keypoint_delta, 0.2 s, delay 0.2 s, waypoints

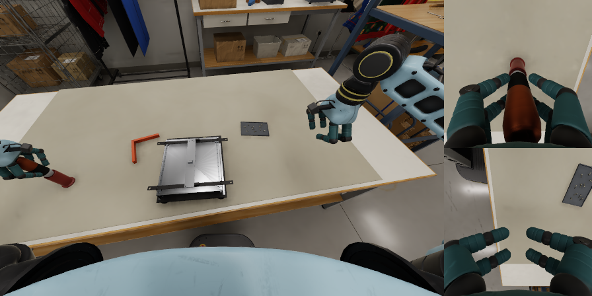R 301 355 299, 0 100 0, -17 0 98, 21, tips 19 -19 109, 19 19 109, -19 19 109, -19 -19 109. L -660 473 239, -1 100 -1, 14 -1 -99, 28, tips 19 24 130, 19 -20 129, -19 -15 127, -19 17 128. Base. Head 0 55. Camera 604, 0 82 57, 100 0 0

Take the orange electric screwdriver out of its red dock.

R499500500501499495499499504t500499500i500500500m500500499r500500500 L499503501504501469496501530t500512502i500482503m500481504r500519503 B500500500 E497500
